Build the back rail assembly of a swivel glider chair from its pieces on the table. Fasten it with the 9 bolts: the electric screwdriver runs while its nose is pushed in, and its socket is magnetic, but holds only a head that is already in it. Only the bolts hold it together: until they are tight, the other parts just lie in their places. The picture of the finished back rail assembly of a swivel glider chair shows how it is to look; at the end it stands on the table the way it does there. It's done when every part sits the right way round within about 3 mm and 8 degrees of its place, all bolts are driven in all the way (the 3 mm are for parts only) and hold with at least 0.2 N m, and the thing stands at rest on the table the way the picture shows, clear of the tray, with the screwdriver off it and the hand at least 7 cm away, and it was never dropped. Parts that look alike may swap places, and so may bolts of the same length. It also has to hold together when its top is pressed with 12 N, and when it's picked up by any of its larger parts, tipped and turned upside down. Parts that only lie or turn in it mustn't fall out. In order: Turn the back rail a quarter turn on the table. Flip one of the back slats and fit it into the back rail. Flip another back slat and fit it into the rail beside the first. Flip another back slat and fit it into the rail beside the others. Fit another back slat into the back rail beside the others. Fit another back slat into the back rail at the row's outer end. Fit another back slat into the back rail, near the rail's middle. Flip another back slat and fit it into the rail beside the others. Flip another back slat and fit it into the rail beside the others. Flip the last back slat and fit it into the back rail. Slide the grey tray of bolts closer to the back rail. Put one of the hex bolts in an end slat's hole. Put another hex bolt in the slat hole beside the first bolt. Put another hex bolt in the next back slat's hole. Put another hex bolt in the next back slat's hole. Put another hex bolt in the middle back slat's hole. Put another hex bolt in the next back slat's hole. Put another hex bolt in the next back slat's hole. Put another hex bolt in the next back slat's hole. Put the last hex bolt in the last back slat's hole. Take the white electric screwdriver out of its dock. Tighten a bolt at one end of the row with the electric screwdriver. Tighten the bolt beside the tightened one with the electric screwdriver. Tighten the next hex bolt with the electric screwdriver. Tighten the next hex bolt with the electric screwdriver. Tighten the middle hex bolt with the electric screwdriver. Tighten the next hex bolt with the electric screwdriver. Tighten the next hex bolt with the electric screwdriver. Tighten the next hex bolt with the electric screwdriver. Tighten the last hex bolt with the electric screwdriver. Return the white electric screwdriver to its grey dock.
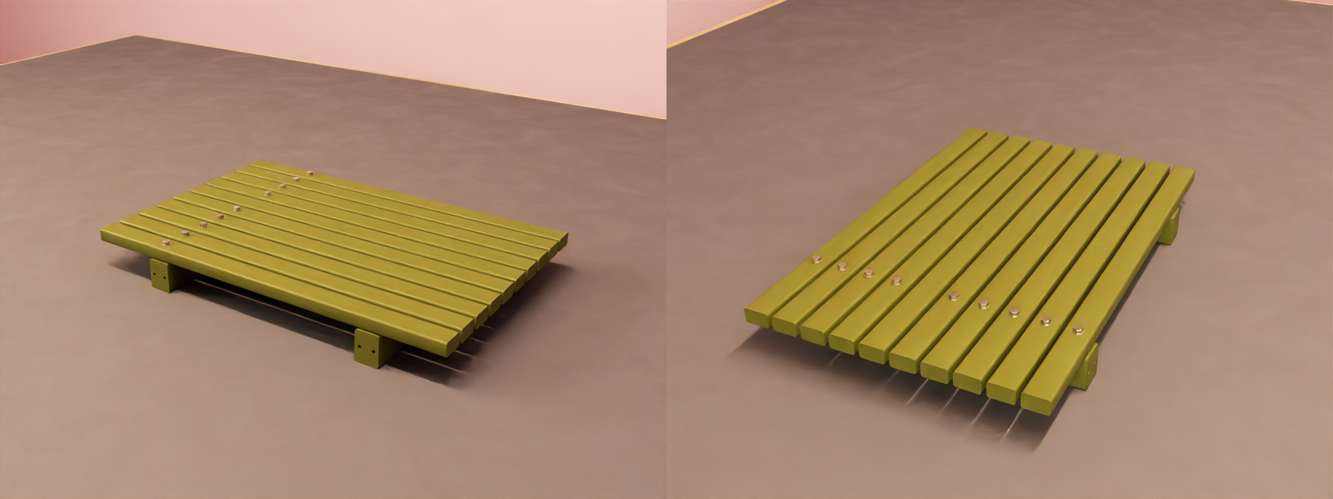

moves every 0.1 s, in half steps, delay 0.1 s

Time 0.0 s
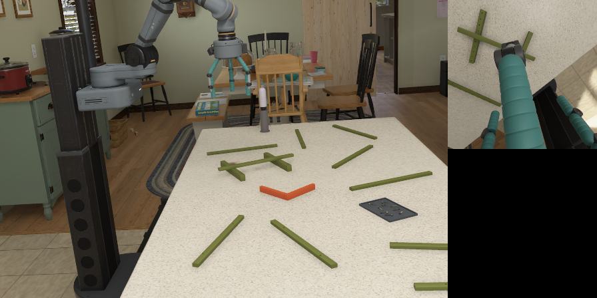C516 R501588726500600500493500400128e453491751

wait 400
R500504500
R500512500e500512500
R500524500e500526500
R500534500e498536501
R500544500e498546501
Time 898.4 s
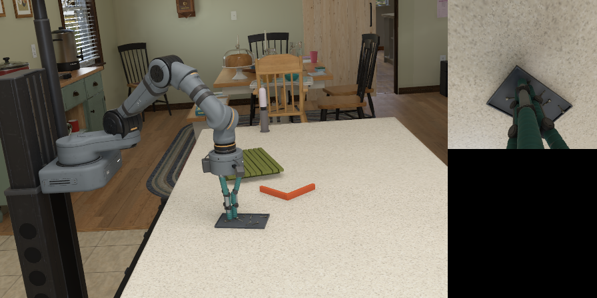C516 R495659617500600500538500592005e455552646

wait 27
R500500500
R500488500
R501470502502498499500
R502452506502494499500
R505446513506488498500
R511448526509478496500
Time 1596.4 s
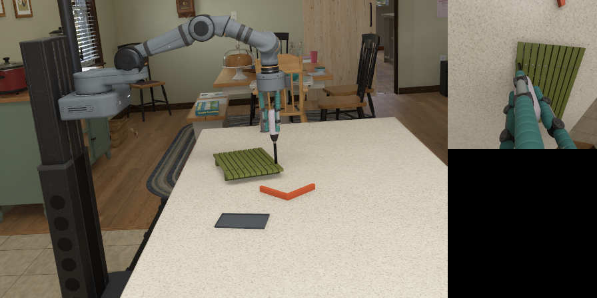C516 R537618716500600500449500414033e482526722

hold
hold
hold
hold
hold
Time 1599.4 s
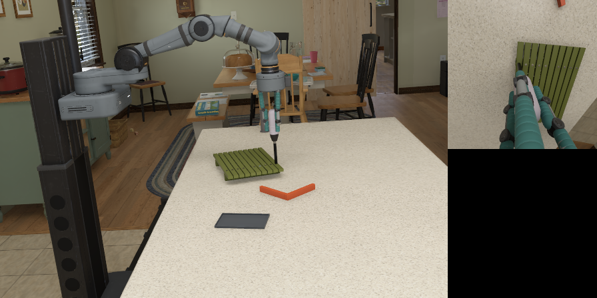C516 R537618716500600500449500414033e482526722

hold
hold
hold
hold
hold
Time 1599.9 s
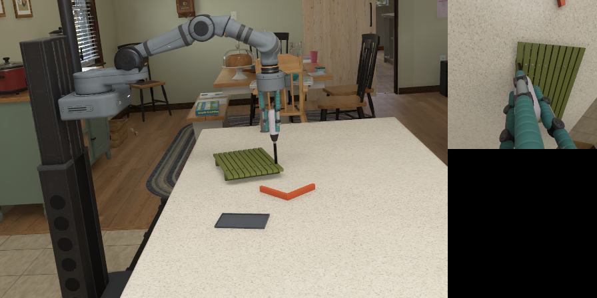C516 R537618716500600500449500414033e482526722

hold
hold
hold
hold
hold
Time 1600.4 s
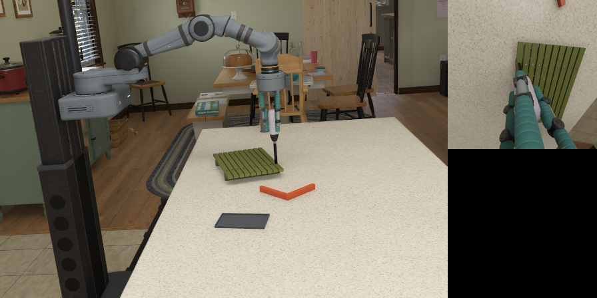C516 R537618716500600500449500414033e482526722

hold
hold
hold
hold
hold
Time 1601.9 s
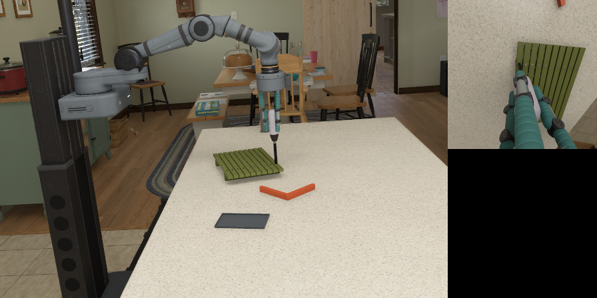C516 R537618716500600500449500414033e482526722

hold
hold
hold
hold
hold
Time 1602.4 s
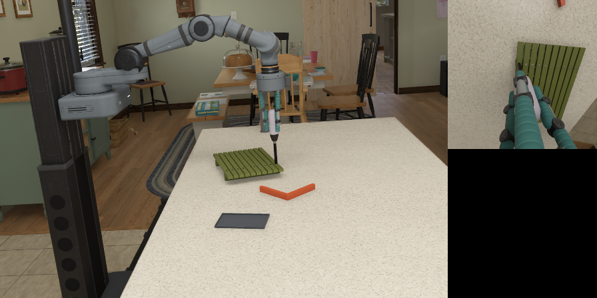C516 R537618716500600500449500414033e482526722

hold
hold
hold
hold
hold
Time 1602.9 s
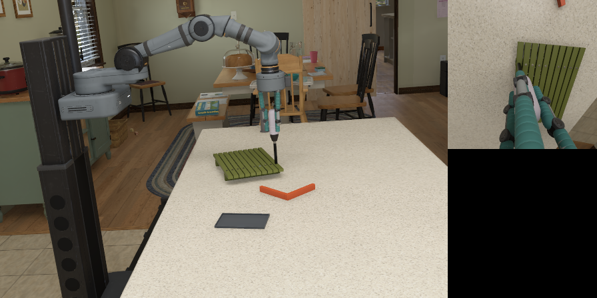C516 R537618716500600500449500414033e482526722

hold
hold
hold
hold
hold
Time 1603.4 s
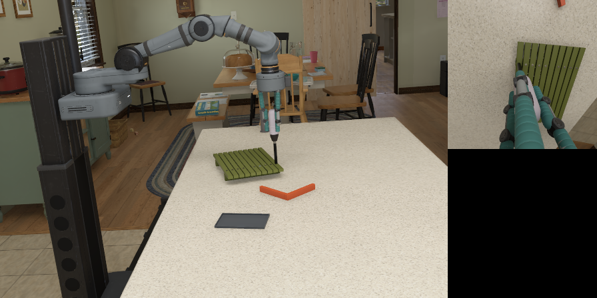C516 R537618716500600500449500414033e482526722

hold
hold
hold
hold
hold
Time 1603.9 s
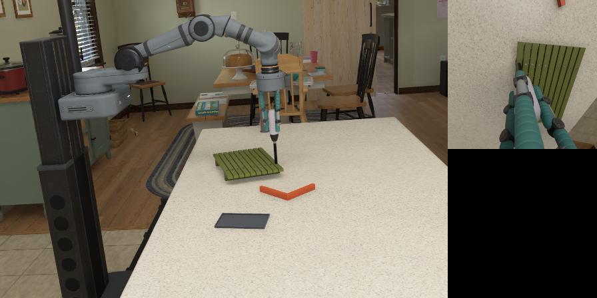C516 R537618716500600500449500414033e482526722

hold
hold
hold
hold
R500512500
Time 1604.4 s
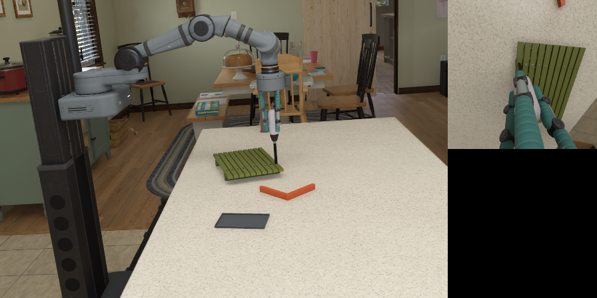C516 R537618716500600500449500414033e482526722

R500502500
R500492500
R500486500
R500476500
R498458505500502500500
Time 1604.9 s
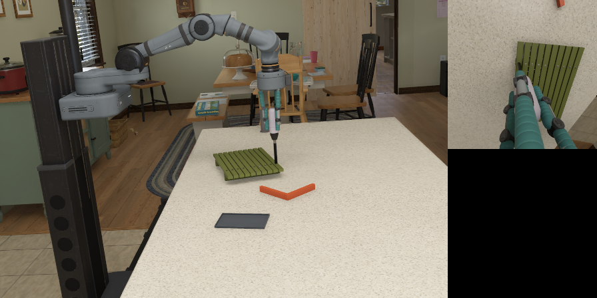C516 R538615716500600500449500414033e481524723

R496452517500504500500
R493454535500506500500
R491458551498510501500
R489464570498514501500
R487470582500518500500
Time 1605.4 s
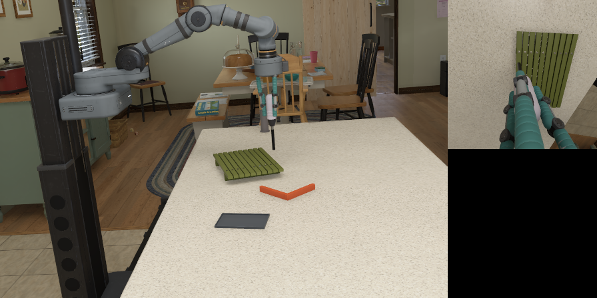C516 R536604727500600499442499419033e478516730

R485474587501518502500
R484476585501518502500
R485478587500520500500
R484480590500520500500
R486478591501518502500
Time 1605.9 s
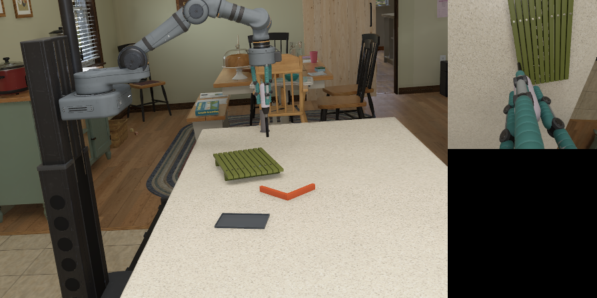C516 R532598751500600499428499431033e475511745

R487478586501518502500
R489480576500516500500
R490484563500514500500
R493488544500510500500
R498494525502506499500
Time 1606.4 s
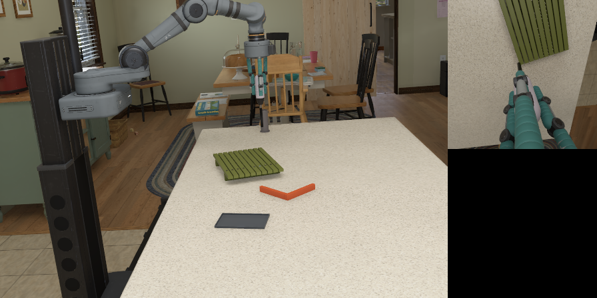C516 R529593770499600499419499442033e473511756

R499498509
R500498500
hold
hold
hold
B500504500
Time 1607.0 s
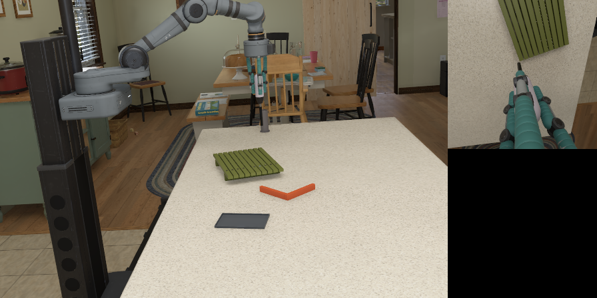C516 R529593771499600500418500442033e473511757

B500512500
B501522500
B501532500
B500540499
B500547499
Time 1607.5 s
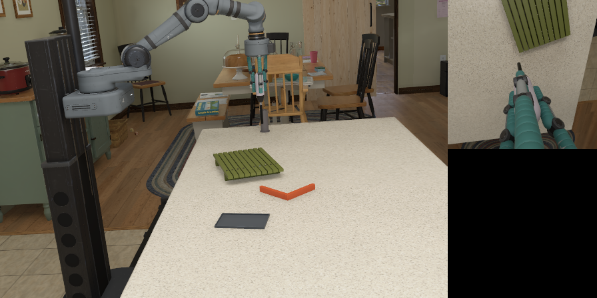C516 R530593784499600500418500442033e474511770

B500553499
B500559499
R499500503498500501500 B501563499
B501566499
R501498502 B500568499
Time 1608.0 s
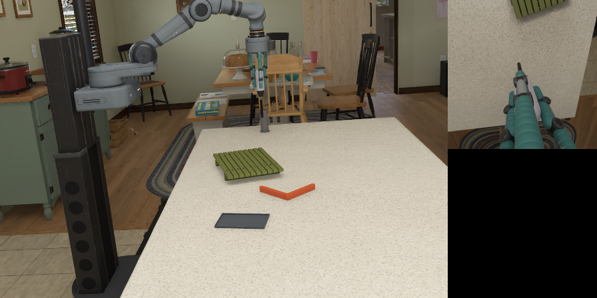C516 R533593816499600499418499443033e476511803

B500568499
B500567500
B500565500
B500562499
B500556499
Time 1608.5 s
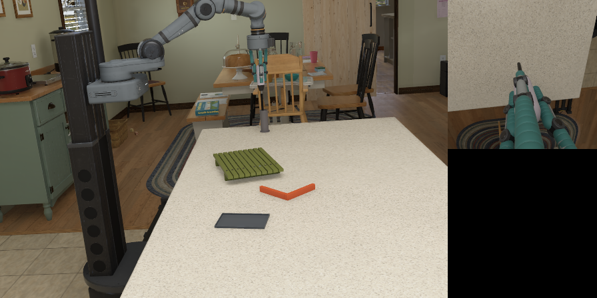C516 R536593852499600499418499443033e479512839

B500550499
B500543499
B500536500
B500527500
B500518500
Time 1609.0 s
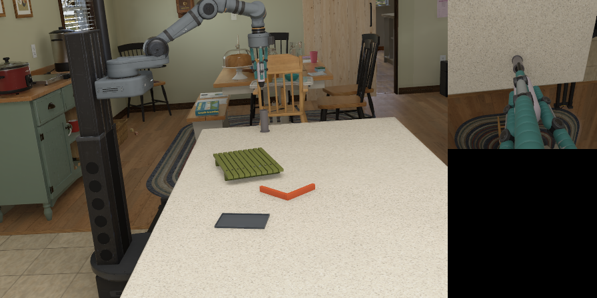C516 R537593874499600499418499443033e481512861

R498498496502500499500 B500508500
hold
hold
hold
hold
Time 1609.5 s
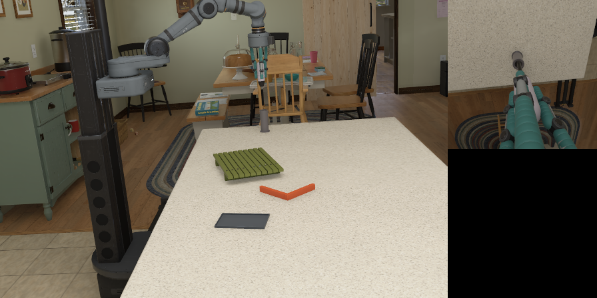C516 R537593875499600500418500443033e481511862

R499498503
hold
hold
hold
hold
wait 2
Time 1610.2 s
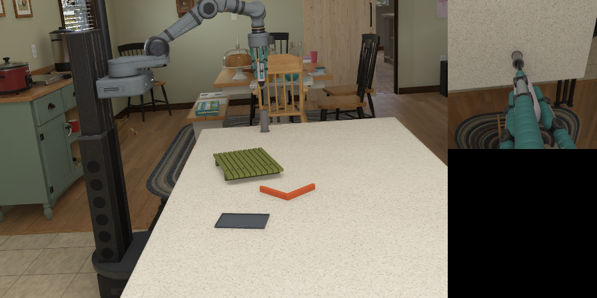C516 R537593876499600500418499443033e481511862

hold
R499498503
R500498504
R499496507
R499496509500498500500
R501496508
R500498504
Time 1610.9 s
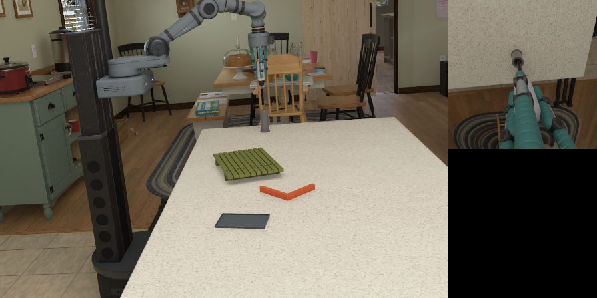C516 R538593878499600500418499442033e481512863

R499498503
hold
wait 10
R500500500
R500504500
R500510500
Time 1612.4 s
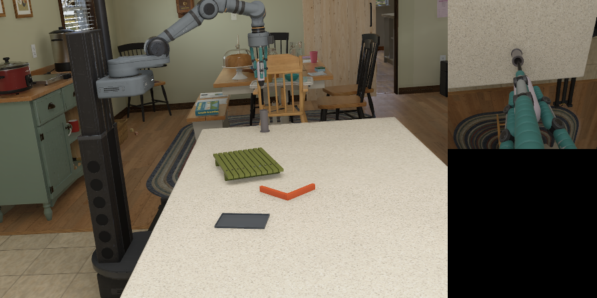C516 R538593878499600500418499442033e481512864

R500518500
R500526500
R501534502
R501540502
R499546503
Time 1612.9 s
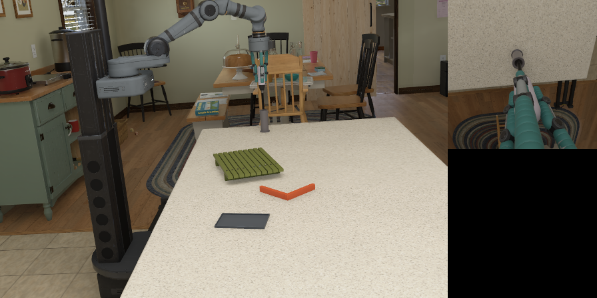C516 R538601878499600500418499442033e483515864

R498546501
R500546500499500498500
R500544500
R498544501
R498542501
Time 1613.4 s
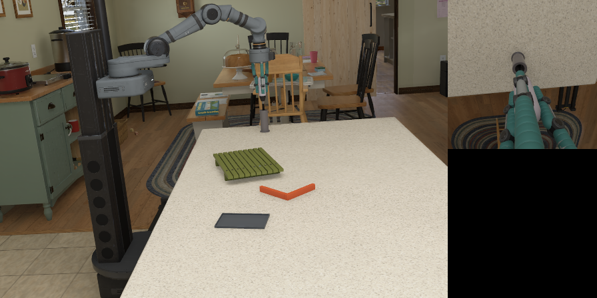C516 R538614878500600499418499442033e485519865

R500536500
R500526500
R500516500
R498508501
hold
